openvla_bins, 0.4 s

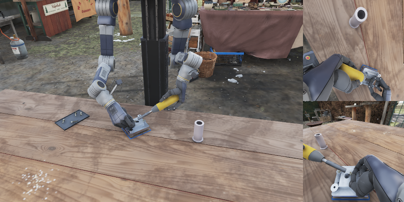R -83 107 1006, 63 55 54, 26 51 -82, 0, tips 18 40 105, 19 54 107, 7 45 63, -10 43 56, -22 42 51. L 59 14 994, -88 48 4, -46 -82 -35, 25, tips 16 -27 124, 23 -67 125, 5 -67 124, -10 -43 56, -21 -42 51. Base. Camera 662, -4 -84 -54

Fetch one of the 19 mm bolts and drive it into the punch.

128 128 128 128 128 128 0 128 128 128 128 128 128 128 128 128 128 128 128 128 128 128 121 133 130 128 128 128 23 128 129 129 128 128 128 128 128 128 128 128 128 128 128 128 128 128 128
